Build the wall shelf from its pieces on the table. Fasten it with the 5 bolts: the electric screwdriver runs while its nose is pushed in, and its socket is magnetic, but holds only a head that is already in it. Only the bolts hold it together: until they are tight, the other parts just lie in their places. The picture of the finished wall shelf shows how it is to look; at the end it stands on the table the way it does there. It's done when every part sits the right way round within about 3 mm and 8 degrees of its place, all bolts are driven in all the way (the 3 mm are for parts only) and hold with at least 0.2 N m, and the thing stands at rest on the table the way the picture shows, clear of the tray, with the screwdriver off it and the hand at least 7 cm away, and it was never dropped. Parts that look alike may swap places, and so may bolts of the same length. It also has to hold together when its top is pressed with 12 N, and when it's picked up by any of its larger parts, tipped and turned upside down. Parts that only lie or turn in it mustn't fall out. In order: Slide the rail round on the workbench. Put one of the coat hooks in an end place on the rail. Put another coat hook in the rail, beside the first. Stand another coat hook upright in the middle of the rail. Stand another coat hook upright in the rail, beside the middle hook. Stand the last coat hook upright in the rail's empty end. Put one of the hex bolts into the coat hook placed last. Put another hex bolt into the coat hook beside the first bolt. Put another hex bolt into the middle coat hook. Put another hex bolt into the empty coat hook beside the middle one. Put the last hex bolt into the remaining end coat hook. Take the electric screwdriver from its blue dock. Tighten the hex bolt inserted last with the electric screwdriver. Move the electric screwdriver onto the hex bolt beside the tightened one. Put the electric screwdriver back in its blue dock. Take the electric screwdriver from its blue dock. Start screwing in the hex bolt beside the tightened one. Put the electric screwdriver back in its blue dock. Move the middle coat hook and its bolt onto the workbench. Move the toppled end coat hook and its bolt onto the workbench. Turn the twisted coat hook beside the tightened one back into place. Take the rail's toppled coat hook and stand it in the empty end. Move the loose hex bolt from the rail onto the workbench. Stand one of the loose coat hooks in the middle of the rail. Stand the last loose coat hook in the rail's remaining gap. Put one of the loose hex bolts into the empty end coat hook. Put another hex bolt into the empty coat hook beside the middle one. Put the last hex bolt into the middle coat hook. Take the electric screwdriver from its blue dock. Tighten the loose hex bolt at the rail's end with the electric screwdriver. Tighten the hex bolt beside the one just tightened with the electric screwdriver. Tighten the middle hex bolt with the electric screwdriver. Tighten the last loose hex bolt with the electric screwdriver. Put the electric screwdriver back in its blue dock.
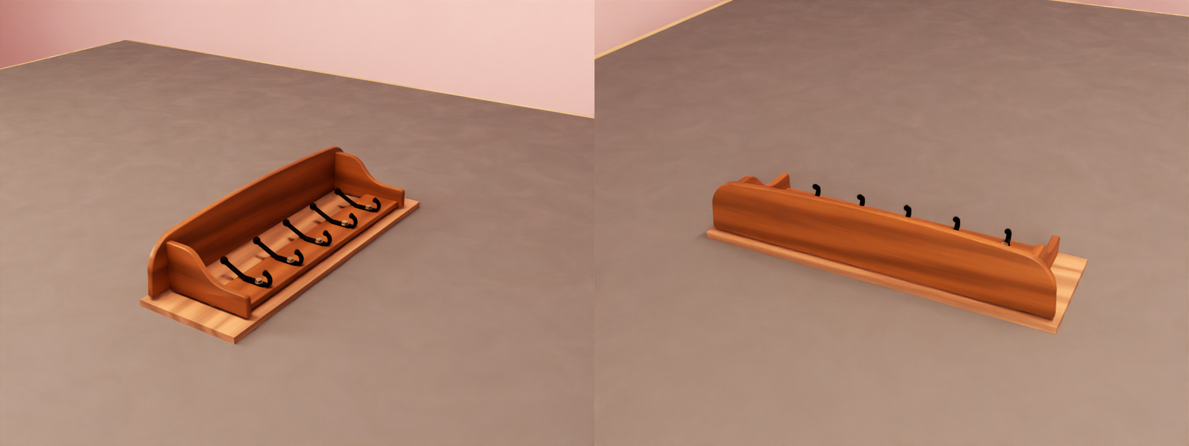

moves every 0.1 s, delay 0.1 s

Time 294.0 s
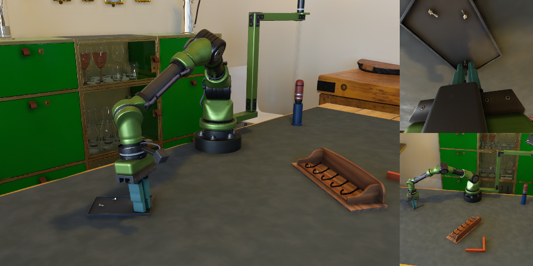C517 R464612448512599495542499591011e503521504

hold
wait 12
R500498500
R500496500
R502494500499500500500
R504491501499500499500
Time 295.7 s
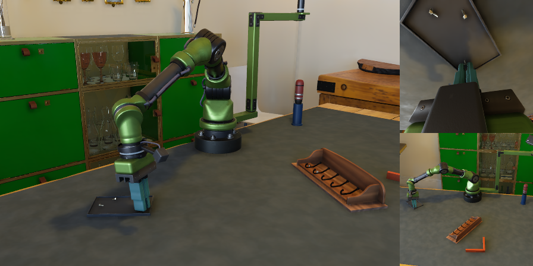C517 R464612448512599496542499591007e503521504

R510489503499498497500
R517488506498497495500
R525489508497496493500
R532491509497495491500
R538494512496494489500
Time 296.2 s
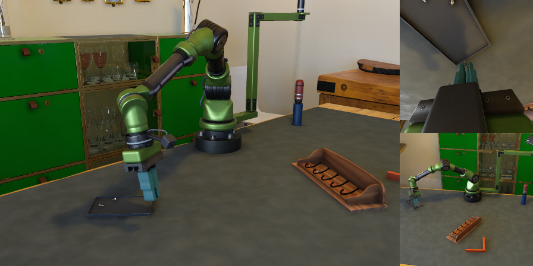C517 R472606451519598492538500592007e505514509

R543497514496493488500
R545498514496493487500
R545497514496493487500
R544497514497493487500
R545498514497493486500
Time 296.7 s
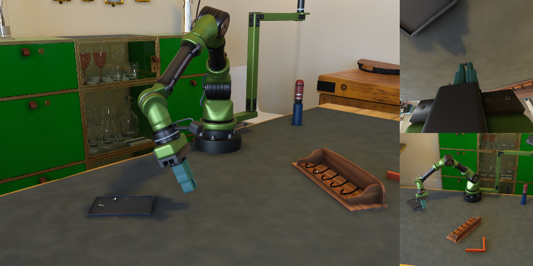C517 R495604459542590489526500597007e507505516

R545498514497493486500
R545497514498492487500
R545497514498492486500
R545497515498493486500
R545497514499493486500
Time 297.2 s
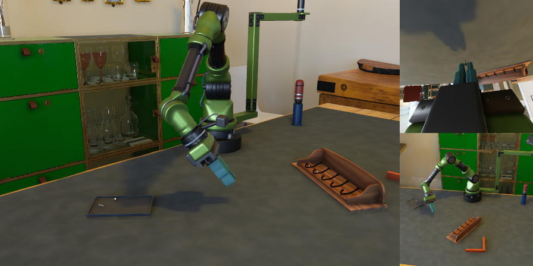C517 R520602467565576493512500599007e507502519

R545497513499493486500
R545498514500493486500
R546497514500493486500
R546497514500492486500
R545497515501492487500
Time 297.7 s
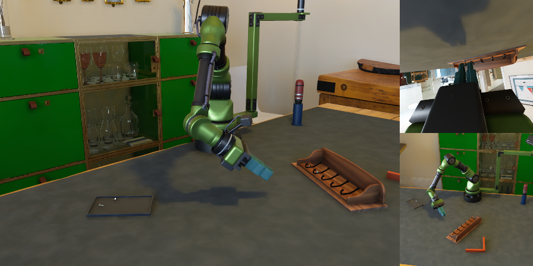C517 R546601475583556502498499600007e508504517

R545497515501493487500
R545498515501493486500
R543499514502493486500e502517485
R540500513502494488500
R534502511501495490500
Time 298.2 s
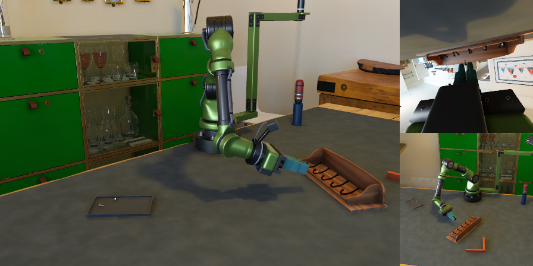C517 R571600484593532516483499599007e511512510

R528503509501496491500
R520504507501497493500
R513505504501498496500
R507505502
R503504501
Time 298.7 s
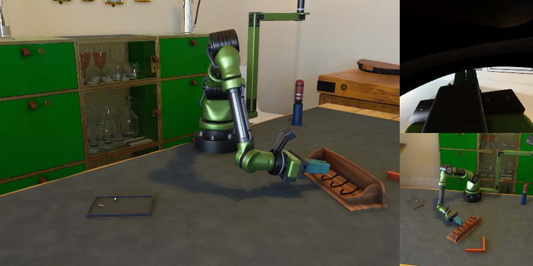C517 R585601489596518524476500597007e514521504

R501503500500500500500
R500501500
hold
hold
hold
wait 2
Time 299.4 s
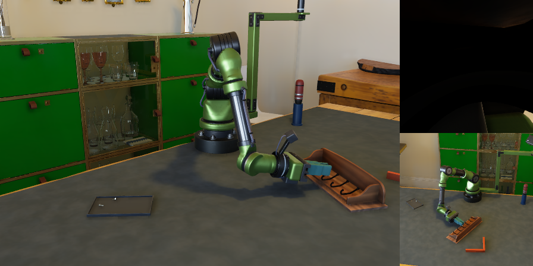C517 R585603489596518524476500597007e514522503

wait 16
R499501500
R499502500
R499503500
R500504500
R500503500
R500502500
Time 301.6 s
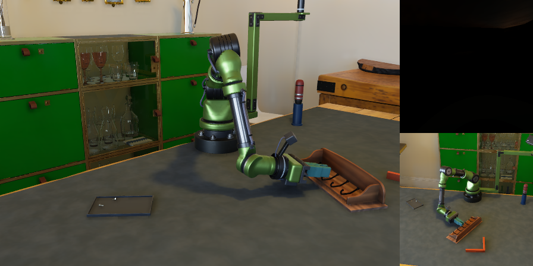C517 R585604489596518524476500597007e514523503

hold
hold
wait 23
R501501501499500501500
R501501501498500502500
R500501500498500501500
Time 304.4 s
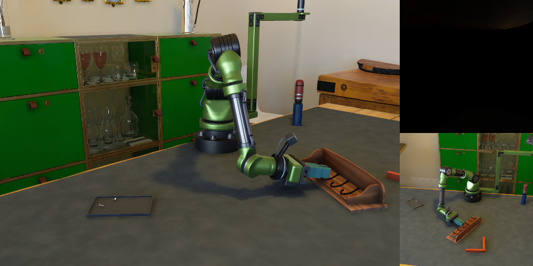C517 R585605489595519524476500597007e514523503

R500502500
R500503500501500500500
R500502499503500500500
R500501499503500500500
hold
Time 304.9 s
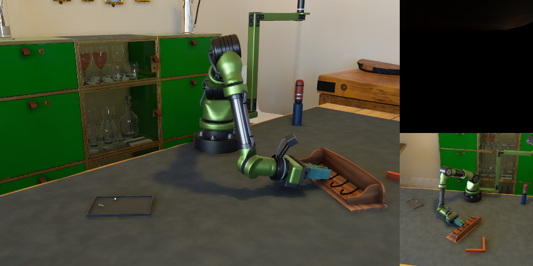C517 R585606489595519524476499597007e515523503

hold
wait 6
R500502500
hold
R500502500
hold
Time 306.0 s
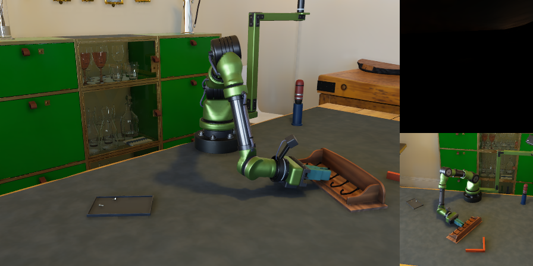C517 R585606489595519524476498597007e515524502

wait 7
R500501500500500501517
hold
hold
hold
hold
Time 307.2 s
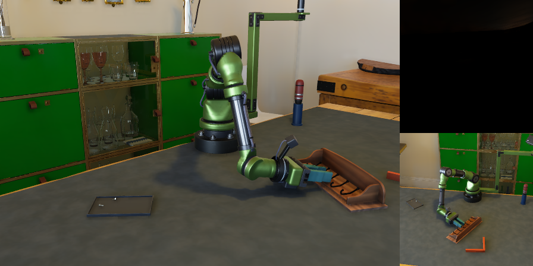C517 R585606489595519524476498597024e515524502

hold
hold
hold
hold
hold
hold
Re505500500
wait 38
R500498500
R500496500
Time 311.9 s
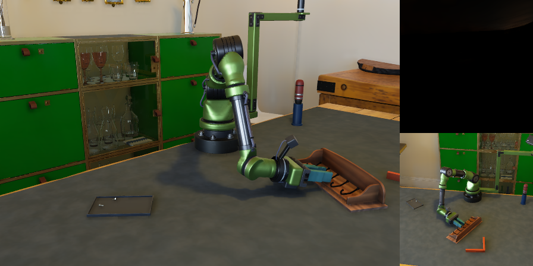C517 R585606489595519524476498597024e516524502

R500493500
R499490500499499500500
R495487497494498500500
R490487494489498501500
R484489490483496502500
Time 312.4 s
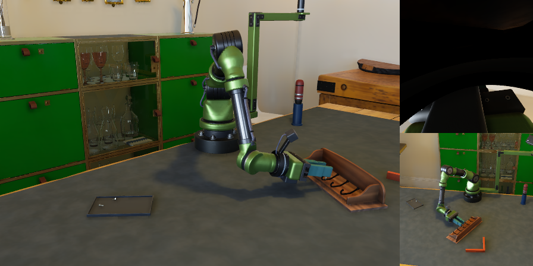C517 R584602488595520524475502597024e515520505

R478491487478494502500
R472495484472492503500
R467500481467490504500
R462503479464488505500
R459504479464486505500
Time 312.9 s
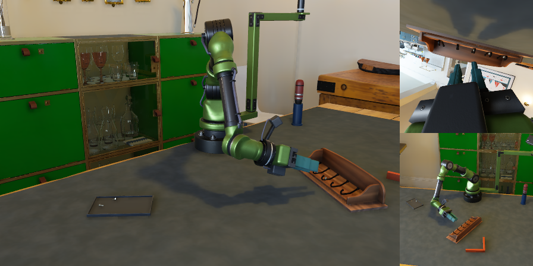C517 R573598481591534523464538585024e509513509

R457504480465485506500
R456504481466483507504e492494506
R454503482467482508500e499494505
R454503483469481508500e499495505
R453503485471480509500e498497503
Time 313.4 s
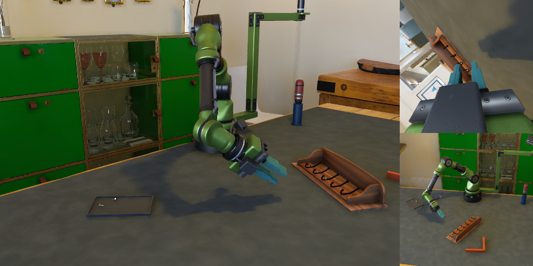C517 R547600469579559516438575523024e503509513

R452504486473479509500e498498502
R452504487475478510500e498500501
R452504488477478510500e498500500
R451503490478477511500e497501500
R451503492480476511500e497501500
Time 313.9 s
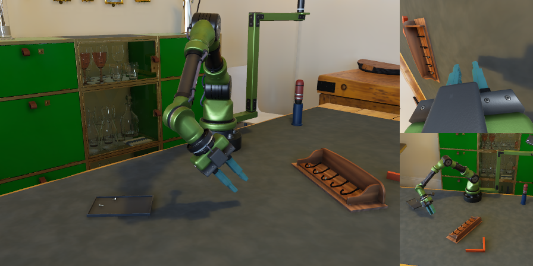C517 R520602460562578510431560459028e501509513

R450503493482476511503e499503498
R450504494484476512500e499504497
R450503495485475512500e498504497
R450503495487474512496
R450503497489474513500e496506496
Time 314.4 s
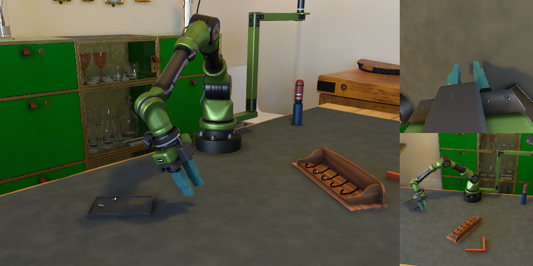C517 R492604456540592504453525415031e500510512

R450503498490474513500
R451502500492473513500e493504498
R451503502494474513500e495506497
R456504502495476512500
R462505502496479510500
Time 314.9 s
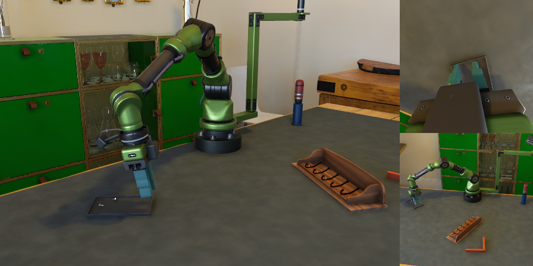C517 R464605455515599502498502400026e496514511

R470505502498483508500
R477504502499488507500
R486504501499493505500
R493503501499496502500
hold
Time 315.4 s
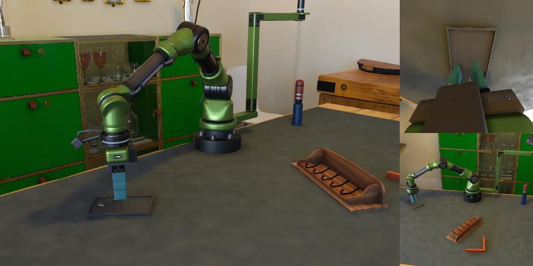C517 R449608456500600500527500404026e492516510

hold
hold
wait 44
R500499500
R499497500
R495496499e501503497
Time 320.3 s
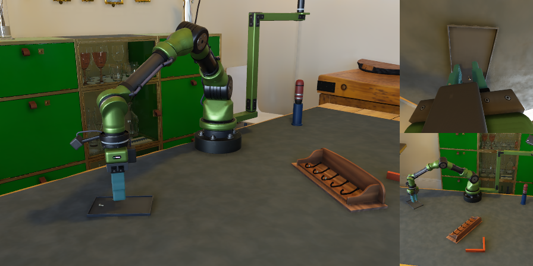C517 R448608456500600499528499404026e492515511

R490496498500501500500
R487498496e497510494
R484501495500501500500
R485504495500501500500
R485506497e492514494
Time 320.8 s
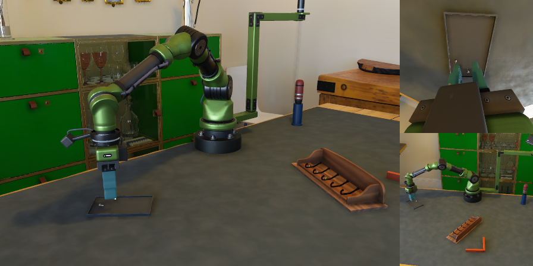C517 R443607454500600499527499404026e490519508

R489508498
R494508498
R497506499500501501500
R499504500
R500503500500500500500
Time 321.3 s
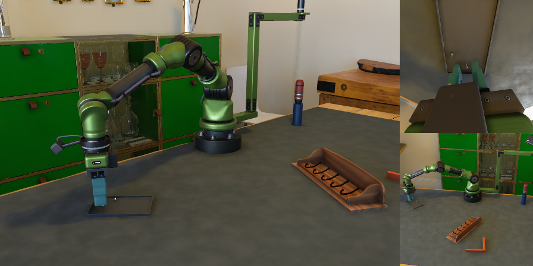C517 R438610453500600500526500403026e487525506

R500501500
hold
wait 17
R500500500500500500492
R500501500
R500502500500501500485
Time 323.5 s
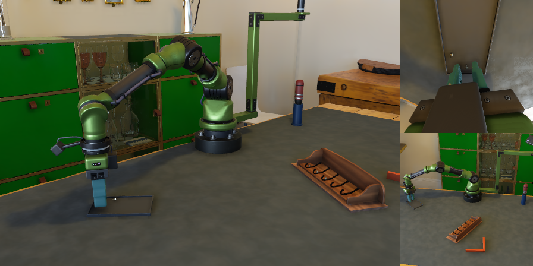C517 R438611453500600500526500403026e487525506

R500504500
R500504500500501500500
R500503500
R500503500
hold
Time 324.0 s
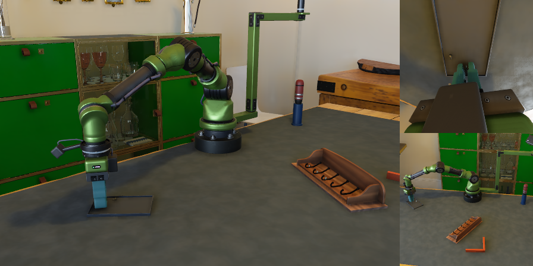C517 R438613453500600500524500403011e487526506

R500501500500500500495
hold
hold
hold
R500500500500500500497
hold
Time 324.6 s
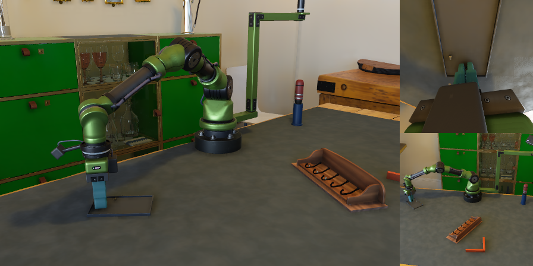C517 R438613453500600500524500403006e487526506

hold
Re495498503
hold
hold
hold
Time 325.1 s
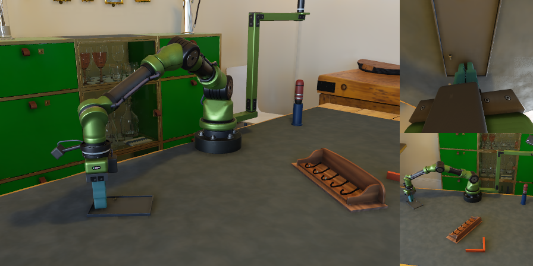C517 R438613453500600500524500403006e486526507

hold
R501500500500501500500
R501499500500503500500
R501499499500506500500
R502499499500509500500
R504499499500512500500
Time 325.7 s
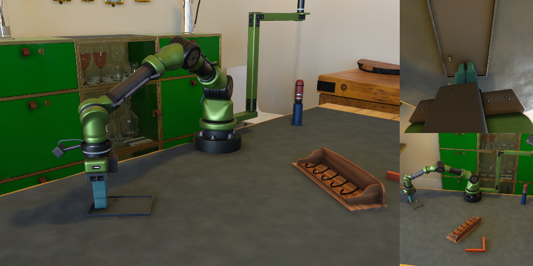C517 R438613453500600500518500402006e486525506

R504499499500515500500
R504500500500516500500
R504501500500516500500
R504500499500515500500
R503500499500514500500
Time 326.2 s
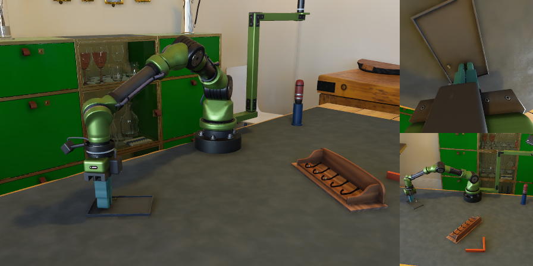C517 R440613453500600500492500400006e489525506

R503501500500512500500
R502502500500508500500
R501502500500505500507
hold
hold
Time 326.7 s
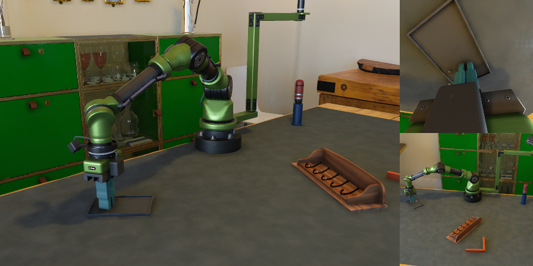C517 R441613452499600500473499404006e491525505

hold
hold
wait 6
Re483493510
hold
hold
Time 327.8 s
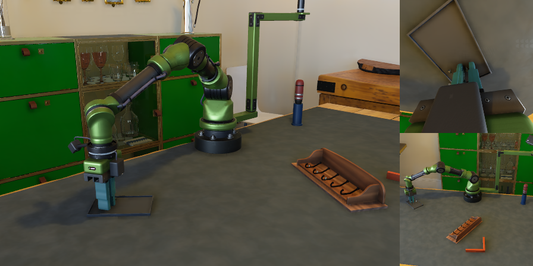C517 R442613452500600500472500404013e488524507

hold
hold
hold
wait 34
R501499500
R501498500
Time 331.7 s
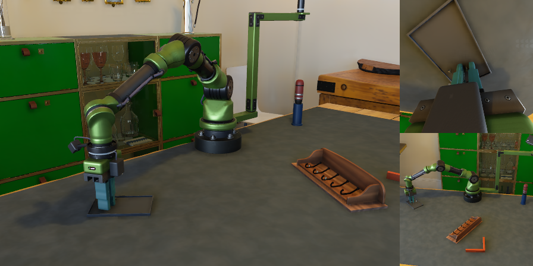C517 R441613452500600500472500404013e486524507

R503496499500500500503e506499498
R507494498
R511493497500500500508e512497497
R514493496
R515494495500500500512e515497497
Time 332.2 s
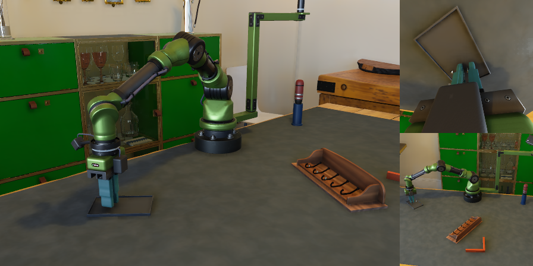C517 R445611452500600500472499404013e490522507

R514495495
R513496496501500500513
R509498498
R505499499500500500500
R502500499
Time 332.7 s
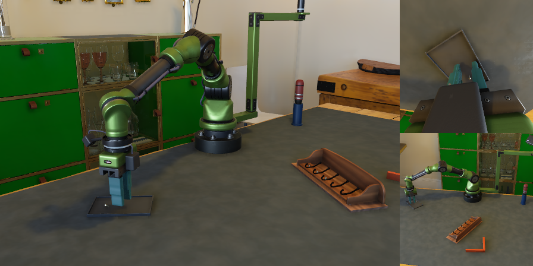C517 R452608450499600500472500404026e496521506

hold
hold
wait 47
R500500500500500500493
R496500501
R492500503500500500487
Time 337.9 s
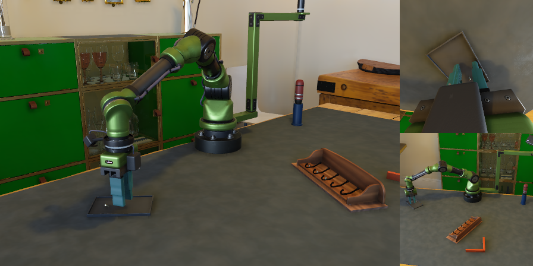C517 R452608449500600500472500404025e496521506

R486501504
R481502505
R479503506
R478503507500501500500
R482504506
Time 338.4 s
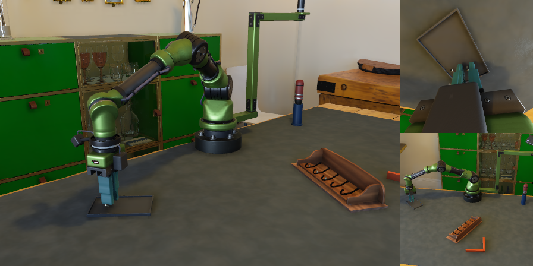C517 R443609452500600500472500404013e491523506

R488505504
R493505502
R498505501
R500505500
R500505500
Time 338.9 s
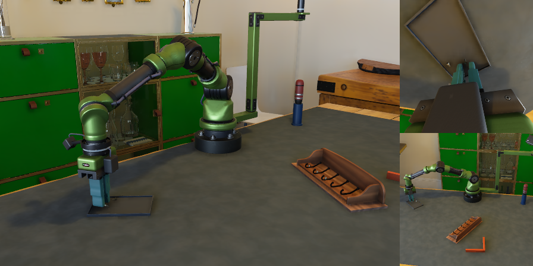C517 R438612453500600500471500404013e487525506

R500503500
R500501500
hold
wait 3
Re495498503
hold
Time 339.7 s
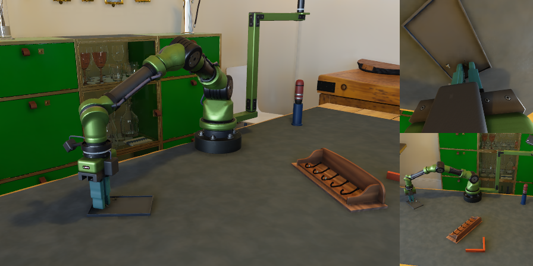C517 R438613453500600500471500404013e487526506

R500500500
hold
R500501500500500500493
hold
R500500500
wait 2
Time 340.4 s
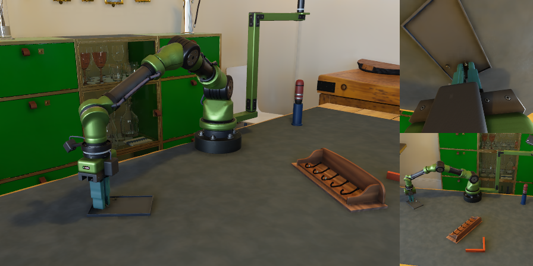C517 R438613453500600500471500404007e486525507

hold
hold
R500500500500500500497
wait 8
R500498500
R500496500
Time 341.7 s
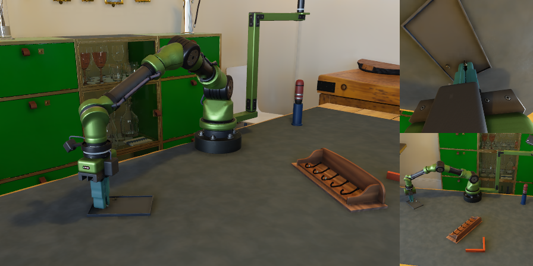C517 R438613453500600500471500404006e486525507

R502493500500501500500e506498499
R506491499500502499500
R513489497500505497500e510497498
R520488496501508495500
R530490494501511493500
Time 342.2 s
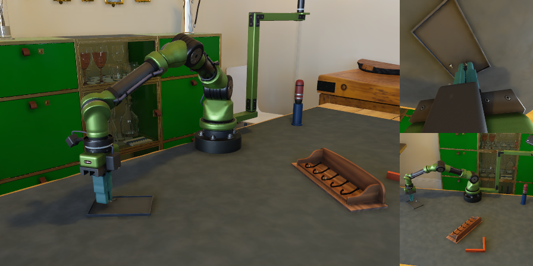C517 R440610453501600500469500405006e489524506

R536492494501514492500
R543495494503516490500
R547497493504518489500
R549498494504519489500e518497497
R549498495505519489500
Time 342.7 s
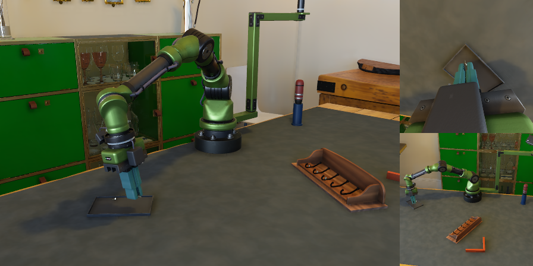C517 R462605450518598502444512418006e496520506

R549497496507518489500
R549497498508518489500
R550498499509518489500
R549499500510518489500
R549499502512518489500
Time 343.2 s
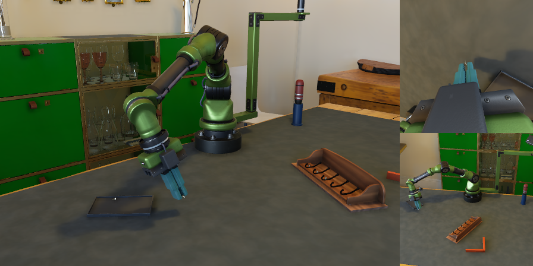C517 R490604449539592504423535446006e506519506

R549499503513518490500
R548498505514518490500
R548498506515517490500e520500500
R549498507516517490500
R549498509517517491500
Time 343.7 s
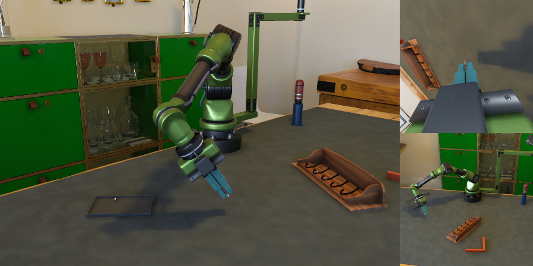C517 R517603451558581510420559487006e515518506

R548497511519516491500
R548497512520516491500
R547498513522516492500
R547498514523515492500e522503502
R547498515524515493500
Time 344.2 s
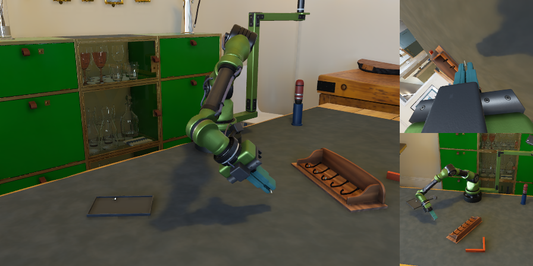C517 R544602458574565516434566535006e526518507

R547497517526515493500
R545496519528514493500
R544497520529514494500
R542498520529513495500
R539499519529511495500e522507505
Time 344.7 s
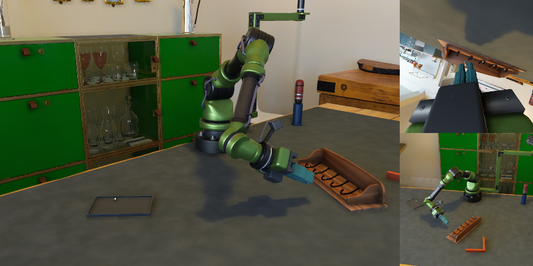C517 R567600467585547521455546576006e538520509

R533501517525509496500
R526504514521507497500
R519505511515505498500
R512505507510504499500
R507505504505502499500
